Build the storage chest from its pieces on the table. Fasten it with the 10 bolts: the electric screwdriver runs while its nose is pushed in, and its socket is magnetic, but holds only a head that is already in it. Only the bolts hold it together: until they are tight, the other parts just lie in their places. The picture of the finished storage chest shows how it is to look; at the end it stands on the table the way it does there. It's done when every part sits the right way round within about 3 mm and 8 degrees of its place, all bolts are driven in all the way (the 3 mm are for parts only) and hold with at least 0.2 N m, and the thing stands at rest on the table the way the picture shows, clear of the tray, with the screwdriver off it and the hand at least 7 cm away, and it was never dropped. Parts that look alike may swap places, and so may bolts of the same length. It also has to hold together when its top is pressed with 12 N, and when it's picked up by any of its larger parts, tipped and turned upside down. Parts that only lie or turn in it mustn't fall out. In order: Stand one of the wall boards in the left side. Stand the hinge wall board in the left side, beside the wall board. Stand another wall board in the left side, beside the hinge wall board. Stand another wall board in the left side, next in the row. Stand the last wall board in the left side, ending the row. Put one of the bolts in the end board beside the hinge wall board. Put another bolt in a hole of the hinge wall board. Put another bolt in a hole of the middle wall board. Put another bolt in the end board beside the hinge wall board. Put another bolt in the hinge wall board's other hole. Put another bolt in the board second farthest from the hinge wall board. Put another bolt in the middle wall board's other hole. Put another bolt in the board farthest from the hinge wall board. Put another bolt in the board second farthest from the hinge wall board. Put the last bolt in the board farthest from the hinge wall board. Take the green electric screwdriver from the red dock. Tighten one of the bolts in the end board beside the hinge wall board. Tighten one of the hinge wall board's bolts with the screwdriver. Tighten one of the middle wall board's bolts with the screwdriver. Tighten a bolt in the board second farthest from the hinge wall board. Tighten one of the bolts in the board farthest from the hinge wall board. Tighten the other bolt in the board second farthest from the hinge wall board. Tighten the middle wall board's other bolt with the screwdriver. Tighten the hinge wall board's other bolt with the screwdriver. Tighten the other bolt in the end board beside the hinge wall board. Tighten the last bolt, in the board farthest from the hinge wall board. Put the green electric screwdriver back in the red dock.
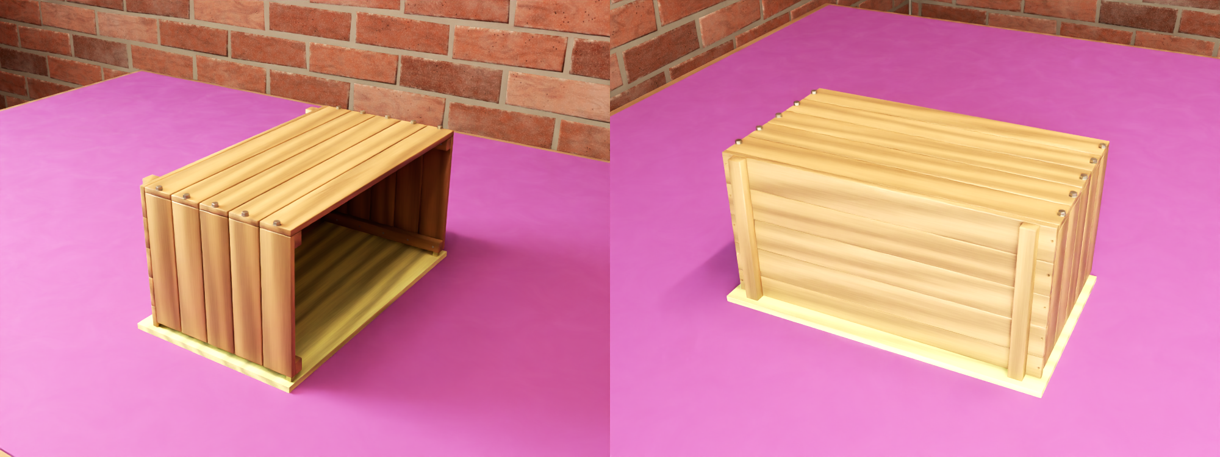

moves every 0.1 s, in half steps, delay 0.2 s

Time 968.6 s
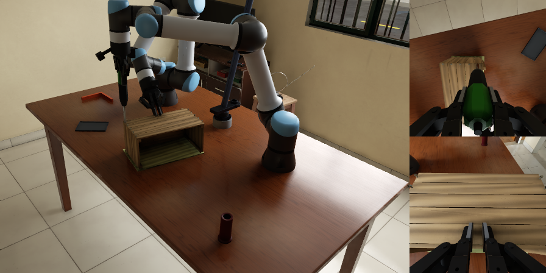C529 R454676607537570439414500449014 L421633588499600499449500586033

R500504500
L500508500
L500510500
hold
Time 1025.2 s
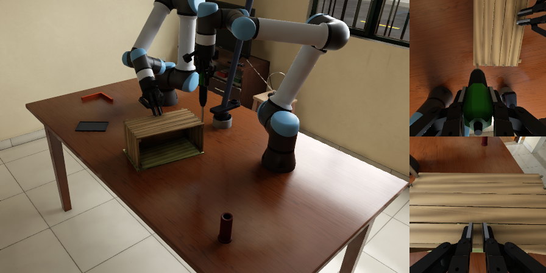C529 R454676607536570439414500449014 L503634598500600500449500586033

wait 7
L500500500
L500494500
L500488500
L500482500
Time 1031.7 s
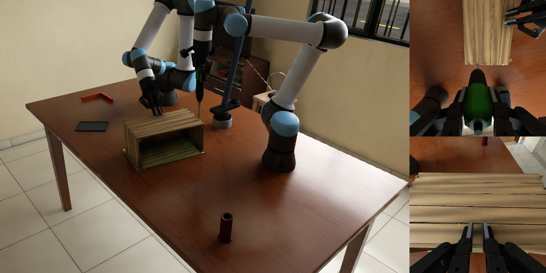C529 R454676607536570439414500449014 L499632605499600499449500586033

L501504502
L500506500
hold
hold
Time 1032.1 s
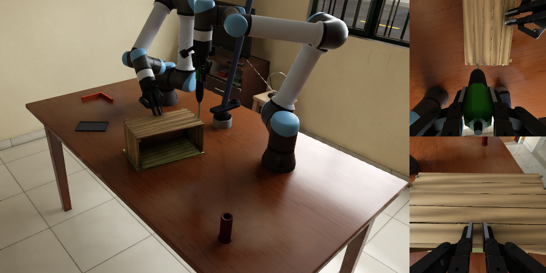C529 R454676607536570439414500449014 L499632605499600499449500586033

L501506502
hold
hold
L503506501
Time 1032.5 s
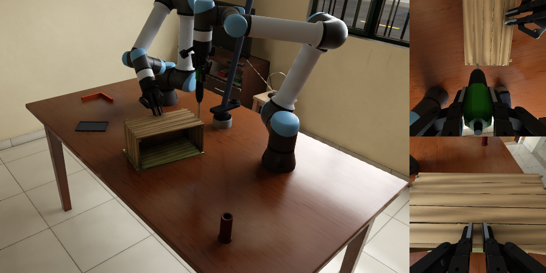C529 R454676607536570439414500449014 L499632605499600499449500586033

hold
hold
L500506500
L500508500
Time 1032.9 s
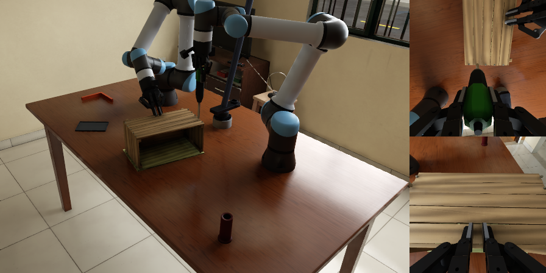C529 R454676607536570439414500449014 L500633605499600499449500586033

hold
L501506502
hold
hold
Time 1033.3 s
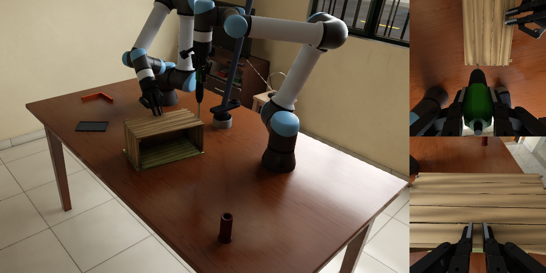C529 R454676607536570439414500449014 L499633605499600499449500586033

hold
L501508502
hold
hold
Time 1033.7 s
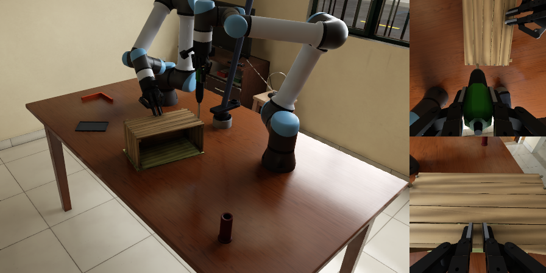C529 R454676607536570439414500449014 L499633605499600499449500586033

hold
hold
hold
hold
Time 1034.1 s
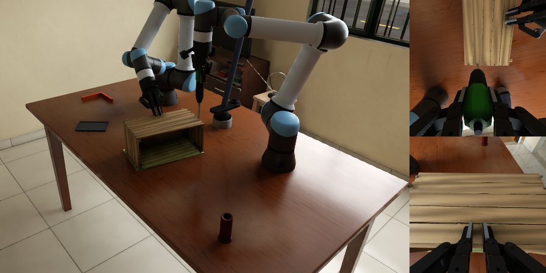C529 R454676607536570439414500449014 L499633605499600499449500586033

L500506500
L500508500
hold
hold
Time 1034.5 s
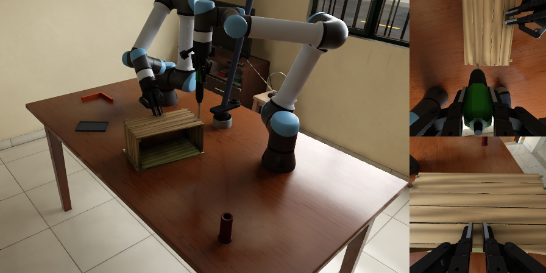C529 R454676607536570439414500449014 L499633605499600499449500586033

hold
hold
hold
hold
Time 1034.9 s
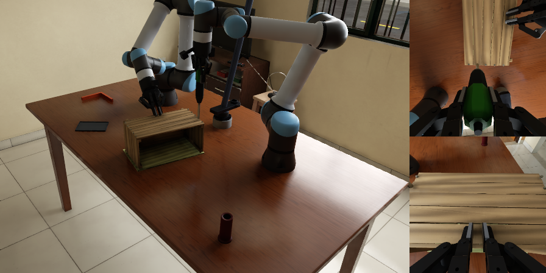C529 R454676607536570439414500449014 L499633605499600499449500586033

hold
hold
hold
hold
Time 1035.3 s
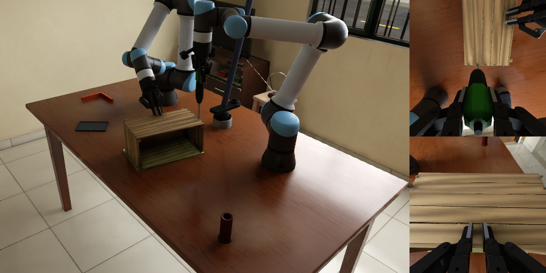C529 R454676607536570439414500449014 L499633605499600499449500586033

hold
L503508501
hold
hold
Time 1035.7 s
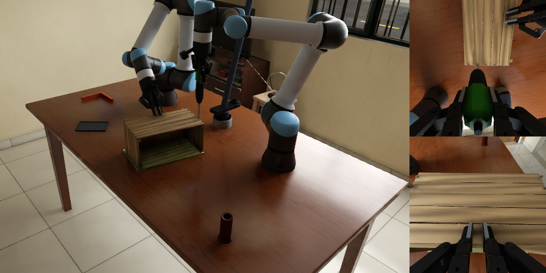C529 R454676607536570439414500449014 L499633605499600499449500586033

hold
L500506500
hold
hold
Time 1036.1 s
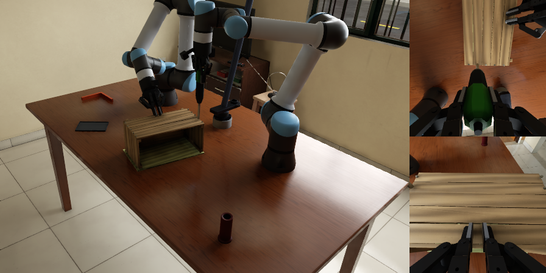C529 R454676607536570439414500449014 L500634605499600499449500586033

hold
L501508502
hold
hold
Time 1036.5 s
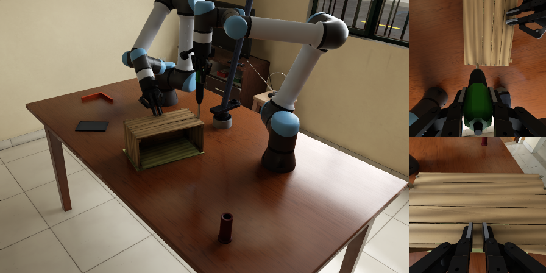C529 R454676607536570439414500449014 L499634605499600499449500586033

L500506500
hold
hold
hold
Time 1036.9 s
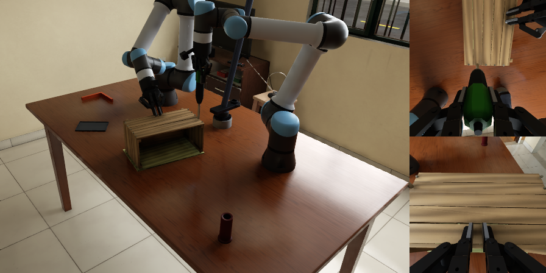C529 R454676607536570439414500449014 L499634605499600499449500586033

hold
hold
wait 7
L501502502
L500494500
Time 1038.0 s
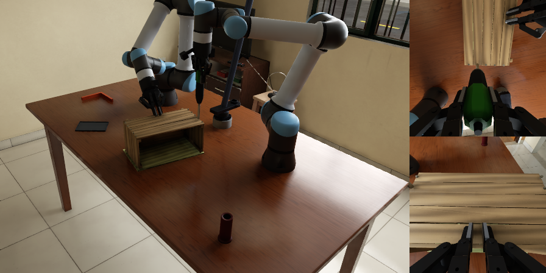C529 R454676607536570439414500449014 L499634605499600499449500586033

L500486500
L500480500
L500470500
L496466502
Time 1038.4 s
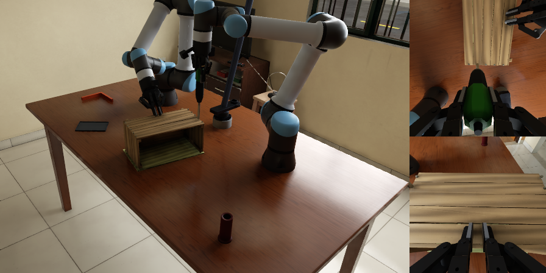C529 R454676607536570439414500449014 L499632605499600499449500586033

L488474516
L478490535
L477506538
L486512524
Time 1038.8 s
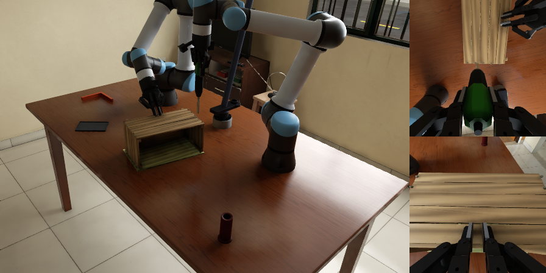C529 R454676607536570439414500449014 L497627609499600499449500586033

L495510507
hold
hold
hold
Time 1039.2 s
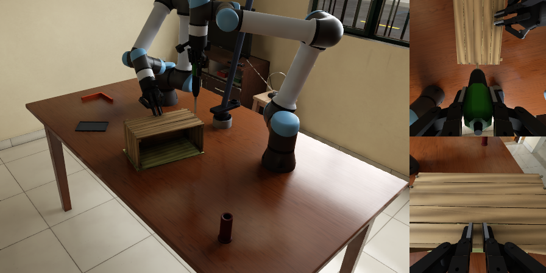C529 R454676607536570439414500449014 L495629612499600500449500586033

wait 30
L500500500
L500504500
L500506500
L500506500
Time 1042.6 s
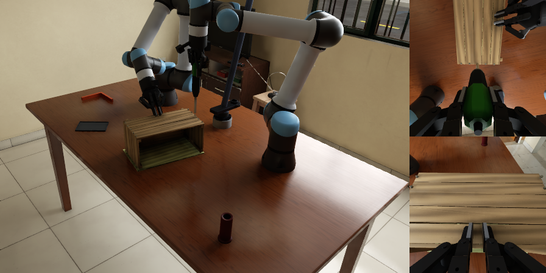C529 R454676607536570439414500449014 L495629612499600500449500586033

L500506500
L500508500
L500508500
L500508500
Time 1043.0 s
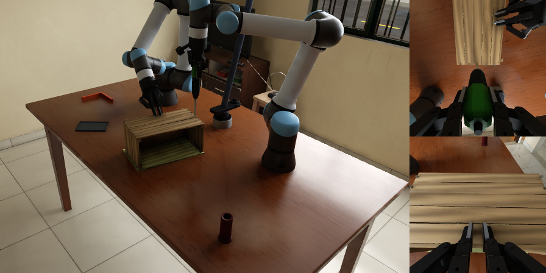C529 R454676607536570439414500449014 L495631612499600500449500586033

hold
L500504500
L500506500
hold
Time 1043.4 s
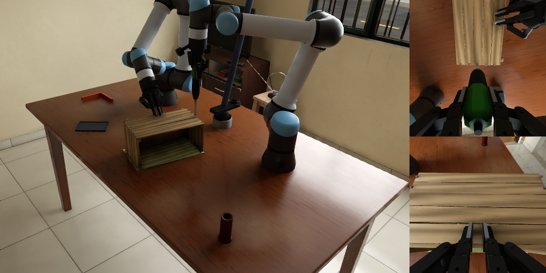C529 R454676607536570439414500449014 L495632612499600500449500586033

hold
L500506500
hold
hold
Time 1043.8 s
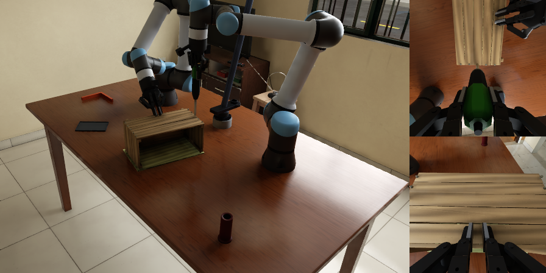C529 R454676607536570439414500449014 L495632612499600500449500586033

L500506500
hold
hold
hold
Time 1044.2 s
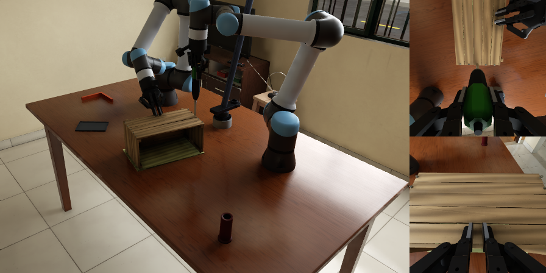C529 R454676607536570439414500449014 L495633612499600500449500586033

L500506500
hold
L500506500
hold
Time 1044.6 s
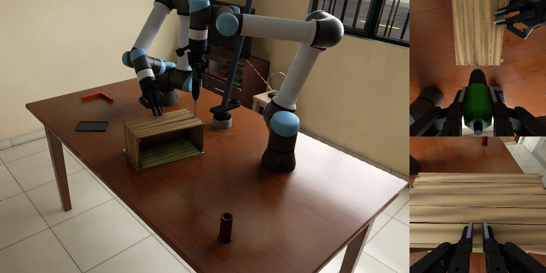C529 R454676607536570439414500449014 L495633612499600500449500586033

hold
L500506500
hold
hold
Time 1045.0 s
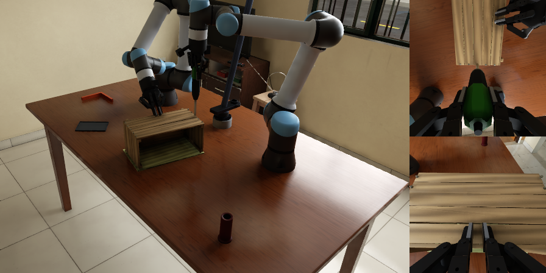C529 R454676607536570439414500449014 L495633612499600500449500586033

hold
L500508500
hold
hold
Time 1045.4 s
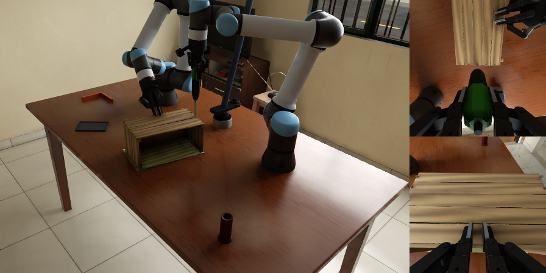C529 R454676607536570439414500449014 L495633612499600500449500586033

hold
hold
hold
hold
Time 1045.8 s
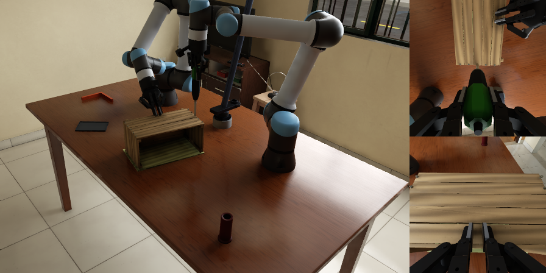C529 R454676607536570439414500449014 L495633612499600500449500586033

hold
hold
L501506497
hold
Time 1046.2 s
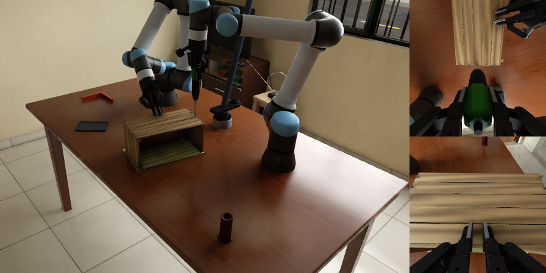C529 R454676607536570439414500449014 L495633612499600500449500586033

L500506500
hold
L500506500
hold
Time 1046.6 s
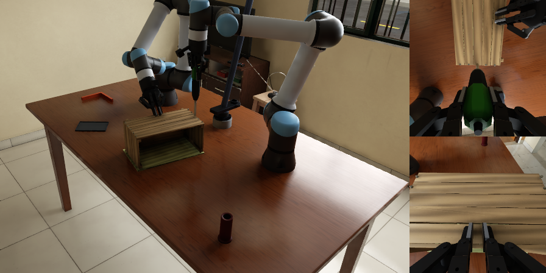C529 R454676607536570439414500449014 L495633612499600500449500586033

hold
hold
hold
hold
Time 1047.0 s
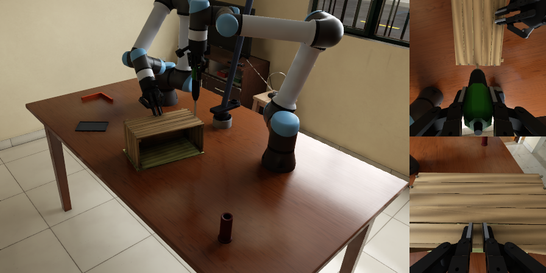C529 R454676607536570439414500449014 L495633612499600500449500586033

L500506500
hold
hold
L502506499
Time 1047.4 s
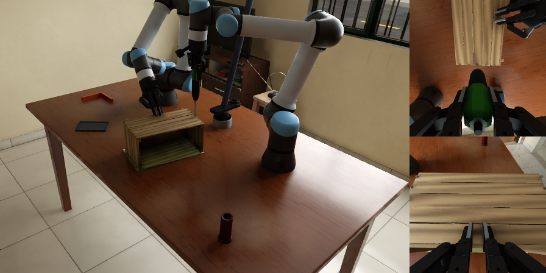C529 R454676607536570439414500449014 L495634612499600500449500586033

hold
L500506500
hold
hold
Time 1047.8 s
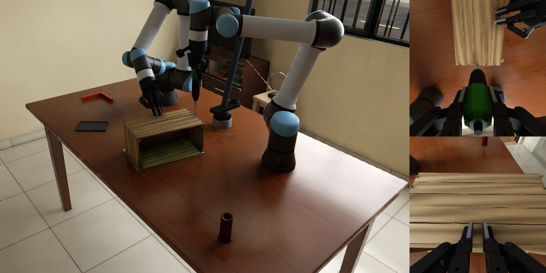C529 R454676607536570439414500449014 L495634612499600500449500586033

hold
hold
hold
hold
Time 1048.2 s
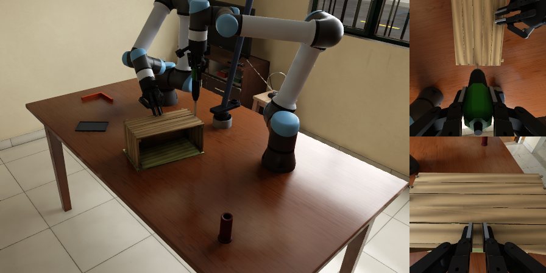C529 R454676607536570439414500449014 L495634612499600500449500586033

hold
L500498500
L500490500
L500484500
L499474498
L496466502
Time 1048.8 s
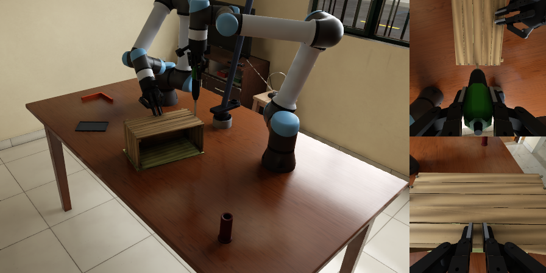C529 R454676607536570439414500449014 L495632612499600500449500586033

L492470511
L484484529
L478500539
L484510529
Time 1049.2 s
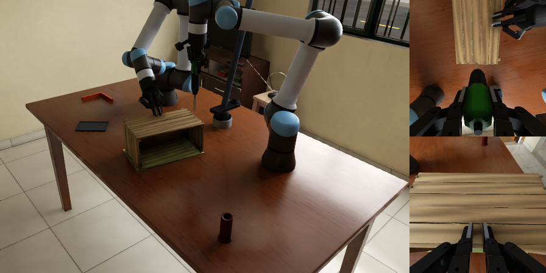C529 R454676607536570439414500449014 L493627615499600499449500586033

L492512514
hold
hold
hold
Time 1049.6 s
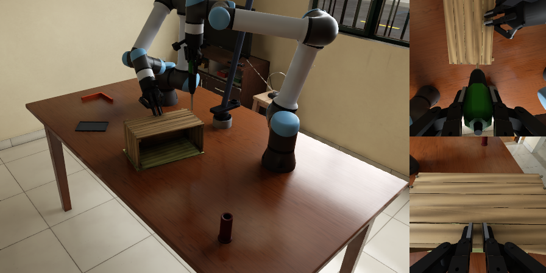C529 R454676607536570439414500449014 L491629619499600500449500586033

L500498500
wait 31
L500498500
L500502500
L500506500
L500508500
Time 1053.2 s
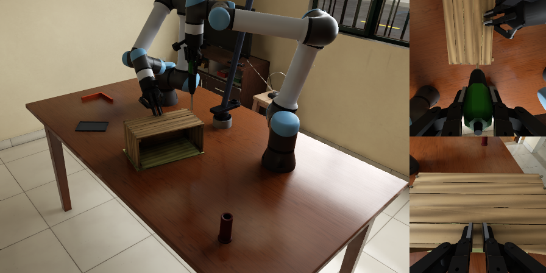C529 R454676607536570439414500449014 L491630619499600500449500586033

L500508500
L500506500
L500508500
hold
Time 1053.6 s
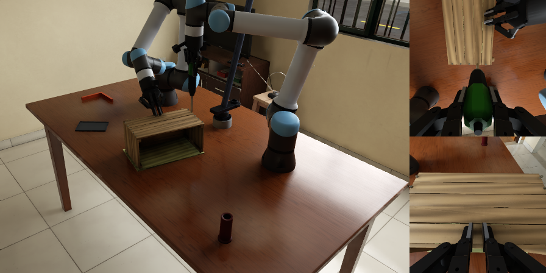C529 R454676607536570439414500449014 L491631619499600500449500586033

hold
hold
L500504500
L500506500
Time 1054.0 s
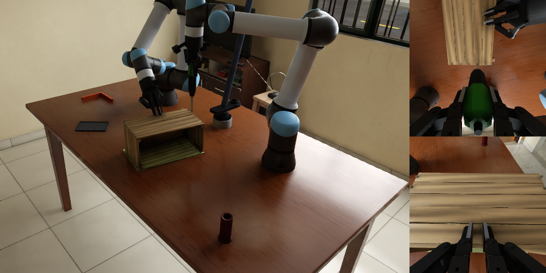C529 R454676607536570439414500449014 L491632619499600499449500586033

hold
hold
L500506500
hold
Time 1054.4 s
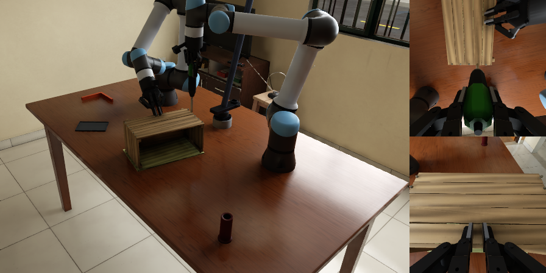C529 R454676607536570439414500449014 L491632619499600500449500586033

hold
L500506500
hold
hold
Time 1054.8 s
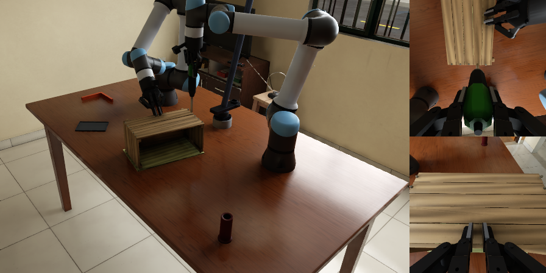C529 R454676607536570439414500449014 L491632619499600500449500586033

L500506500
hold
hold
L502506499
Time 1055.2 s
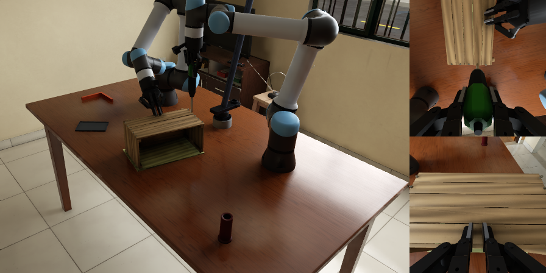C529 R454676607536570439414500449014 L491633619499600500449500586033

hold
L500506500
hold
L500508500
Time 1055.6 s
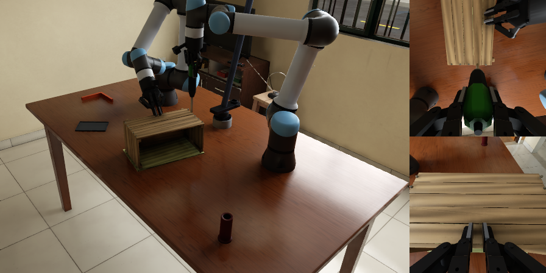C529 R454676607536570439414500449014 L491633619499600500449500586033

hold
hold
hold
hold
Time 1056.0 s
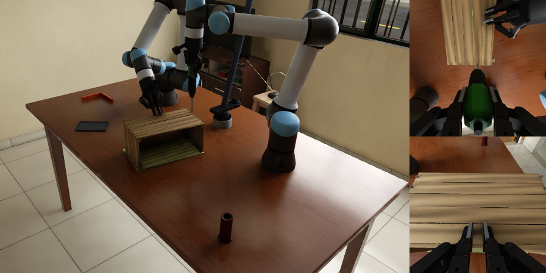C529 R454676607536570439414500449014 L491633619499600500449500586033

hold
hold
hold
L500508500
